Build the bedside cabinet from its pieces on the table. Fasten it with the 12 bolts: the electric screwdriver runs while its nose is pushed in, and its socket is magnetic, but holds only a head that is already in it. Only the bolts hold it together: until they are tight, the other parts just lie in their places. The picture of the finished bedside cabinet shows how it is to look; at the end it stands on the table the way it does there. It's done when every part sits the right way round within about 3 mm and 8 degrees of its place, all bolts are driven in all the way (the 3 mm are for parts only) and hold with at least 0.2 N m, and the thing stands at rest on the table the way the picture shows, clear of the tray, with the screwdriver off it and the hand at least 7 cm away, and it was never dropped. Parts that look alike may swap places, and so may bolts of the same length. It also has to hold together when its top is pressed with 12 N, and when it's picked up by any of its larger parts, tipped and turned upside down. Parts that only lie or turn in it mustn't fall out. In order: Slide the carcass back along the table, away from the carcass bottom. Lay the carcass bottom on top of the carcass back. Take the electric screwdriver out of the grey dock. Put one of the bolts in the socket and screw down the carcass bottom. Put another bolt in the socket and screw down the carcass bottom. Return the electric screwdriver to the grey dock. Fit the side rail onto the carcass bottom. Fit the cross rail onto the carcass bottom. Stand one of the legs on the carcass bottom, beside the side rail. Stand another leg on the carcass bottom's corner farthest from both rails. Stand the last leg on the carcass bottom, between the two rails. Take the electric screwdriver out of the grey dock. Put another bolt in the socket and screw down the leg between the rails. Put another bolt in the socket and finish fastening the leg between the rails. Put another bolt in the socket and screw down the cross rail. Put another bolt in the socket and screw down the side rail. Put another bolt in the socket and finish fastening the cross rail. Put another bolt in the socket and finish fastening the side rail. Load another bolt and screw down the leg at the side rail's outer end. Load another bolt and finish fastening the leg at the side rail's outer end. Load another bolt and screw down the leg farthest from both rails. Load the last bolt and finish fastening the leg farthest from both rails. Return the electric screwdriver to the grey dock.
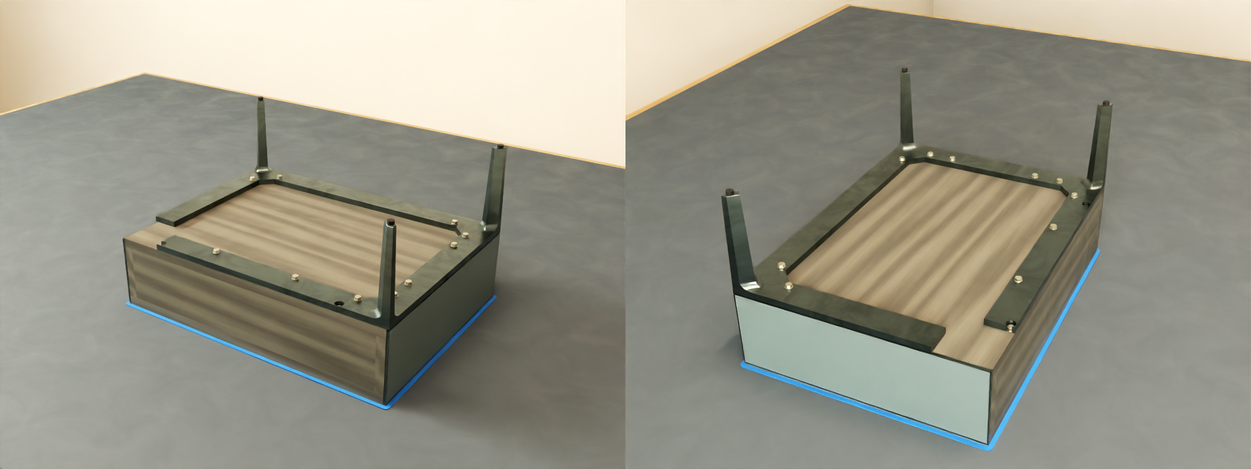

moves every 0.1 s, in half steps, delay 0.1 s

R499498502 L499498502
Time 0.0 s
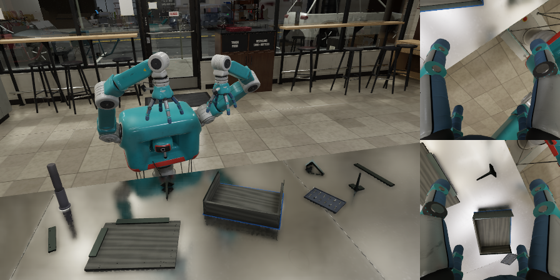C527 R450601513500600500592500539126t500427623i572500623m500572623r428500623e388583528 L511612562500600500408500461126t500573623i573500623m500427623r427500623e549594611

R499496502
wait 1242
Lt500499500i499500500m500501500r501500500
R497498501 L506504497500498500500t500495501i493500502m500507502r507500502
R496500500 L514516491500496500500t500490503i485500504m500515504r515500504
R495504497 L523536482500492500500t500481504i471500505m500529505r529500505
R492508498 L532552474500488500500t500477503i465500502m500535502r535500502
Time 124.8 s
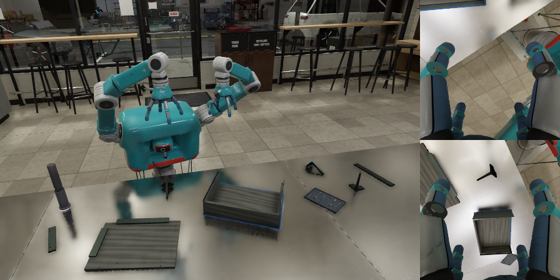C527 R449602513500600500592500539126t500427623i572500623m500572623r428500623e387583527 L514617559500600500409501458109t500563626i559500627m500441627r441500627e551597611

R490510497 L542562468500486500500t500475500i462500497m500538497r538500497
R487512495 L548568464498484499500t500481498i472500494m500528494r528500494
R483514493 L552572461498482499500t500510497i511500496m500489496r489500496
R480516492 L551570459500482500500t500505497i519500498m500481498r481500498e514526498
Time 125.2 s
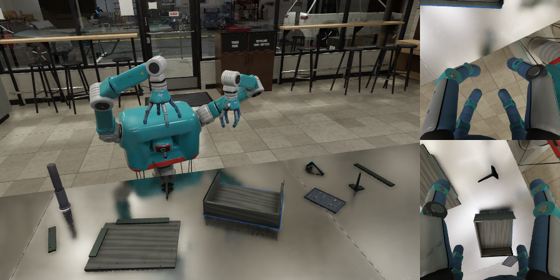C527 R447605512500600500592500539126t500427623i572500623m500572623r428500623e384583525 L523630552501600500414501449050t500539626i524500624m500476624r476500624e555602611

R478520491 L549570458500484500500t500512497i526500499m500474499r474500499
R476522490 L546566459498484499500t500497498i509500499m500491499r491500499
R478520491 L547568461498484499500t500499499i504500499m500496499r496500499
R480518492e472500490 L546570463498484499500t500497500i496500500m500504500r504500500
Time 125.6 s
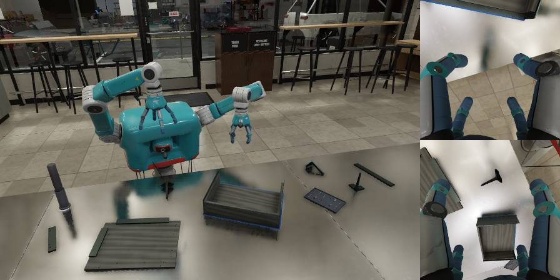C527 R441611509500600500592500539126t500427623i572500623m500572623r428500623e376585520 L535649542501600500422501437081t500547623i547500623m500453623r453500623e558609609

R483516493 L546570463500484500500t500498500i499500500m500501500r501500500
R485514494 L546568463500484500500t500493499i490500499m500510499r510500499
R488514494 L545566465498484499500t500483498i478500496m500522496r522500496
R491508495 L543558469498486499500t500479495i471500492m500529492r529500492
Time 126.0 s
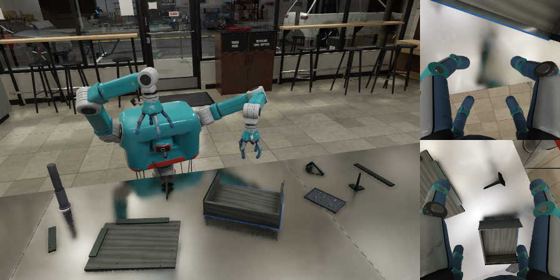C527 R438615507500600500592500539126t500427623i572500623m500572623r428500623e371586518 L545665534500600501431501428064t500540622i538500622m500462622r462500622e560615604

R494504499 L533542479498490499500t500474492i466500487m500534487r534500487
R496502500 L520526488498494499500t500505502i509500503m500491503r491500503
L508512493500496500500
hold
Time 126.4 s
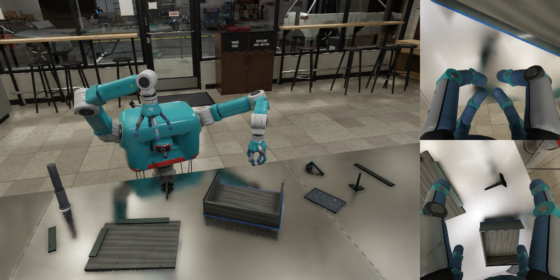C527 R437616506500600500592500539126t500427623i572500623m500572623r428500623e370586518 L550672530500600500435501424044t500531622i526500621m500474621r474500621e561618601

hold
hold
hold
hold
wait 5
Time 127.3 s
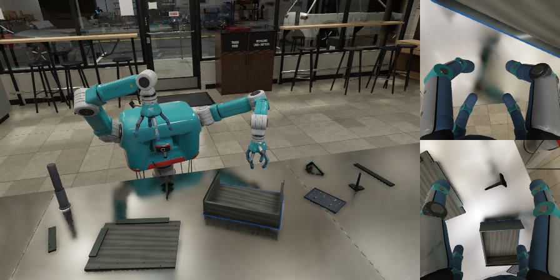C527 R437616506500600500592500539126t500427623i572500623m500572623r428500623e370586518 L551672530500600500435501424060t500537623i537500623m500463623r463500623e561618601

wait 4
B500500497
R490498502500502500500 L493496492500502500500 B500500486
R476498499500506500500 L480496474500506500500 B500500469
R456496497500510500500 L462496456498512499500e478494452 B500499454
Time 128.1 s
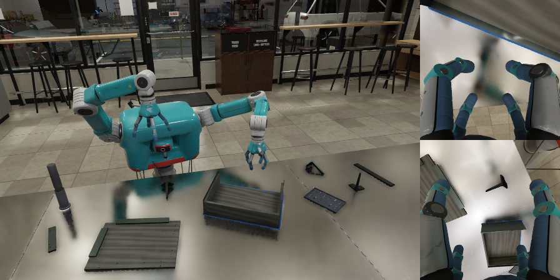C527 R431616506500600500594500533126t500427623i572500623m500572623r428500623e365586520 L546672522500600500430500428060t500537623i537500623m500463623r463500623e559618592

R450498497500512500500 L455498447498512499500 B500498444
R454498497500512500500e456498506 L458496455500510500500 B499496437
R462496503500508500500 L462496469500508500500 B499494434
R475496505500504500500 L472496485 B500491438
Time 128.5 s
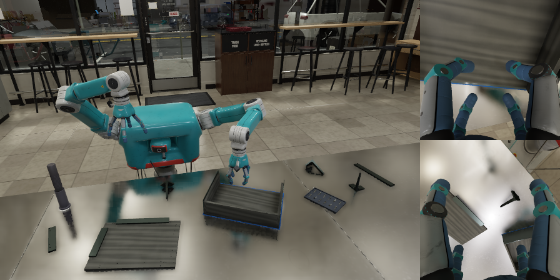C527 R404616508500600500600500507126t500427623i572500623m500572623r428500623e342587535 L518671493501600500414500449060t500537623i537500623m500463623r463500623e548617559

R488498498 L486500497 B500488445
R503496495500496500500 L506498510500498500500 B500486457
R520494497500492500500 L526494525500494500500 B500484471
R531496493499490502500 L540496532500490500500 B500482487
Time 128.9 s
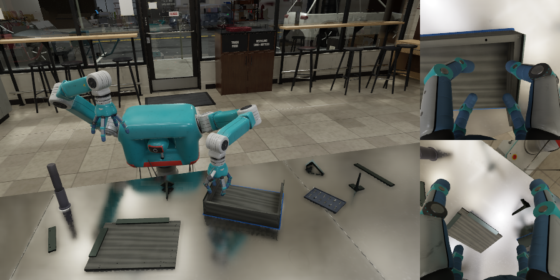C527 R391616510501600500600500496126t500427623i572500623m500572623r428500623e333587545 L503672482501600500408501460060t500537623i537500623m500463623r463500623e542617544

R534498491499488502500 L545496535500488500500
R529496492500490500500 L538496531500490500500
R516498495 L522498518500494500500
R507498499498498499500 L509498509
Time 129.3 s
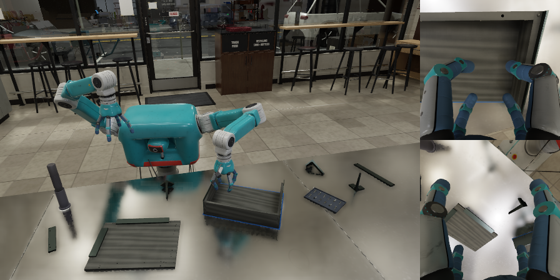C527 R396616508500600501600500502126t500427623i572500623m500572623r428500623e339587544 L510672488501600500411501454060t500537623i537500623m500463623r463500623e548617549

R504496502 L503496506500498500500
R503496504 L503496506
hold
R503498499500498500500 L502498501
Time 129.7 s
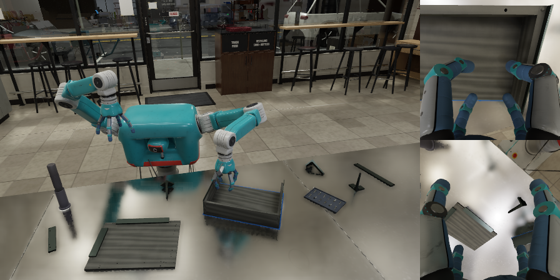C527 R397616508500600500600500502126t500427623i572500623m500572623r428500623e339587544 L511672489501600500412501453060t500537623i537500623m500463623r463500623e549617550

hold
R501496503500500500500 B500500500
hold
R497496505
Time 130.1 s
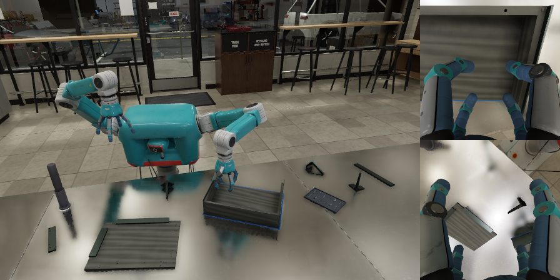C527 R397616509500600500600500502126t500427623i572500623m500572623r428500623e339587545 L510672489501600500411501454060t500537623i537500623m500463623r463500623e549617551

R503500499 L504498502
L505500503
hold
hold
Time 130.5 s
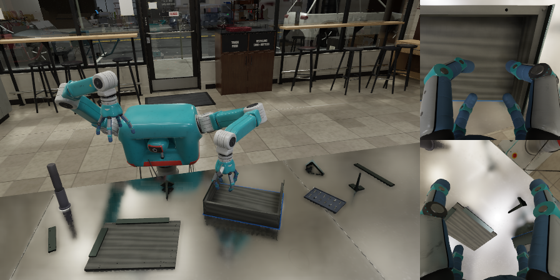C527 R397616508500600500600500502126t500427623i572500623m500572623r428500623e340587544 L511672489501600500412501453060t500537623i537500623m500463623r463500623e549617551

hold
L497498501
R499496502 L500494496
L505492487
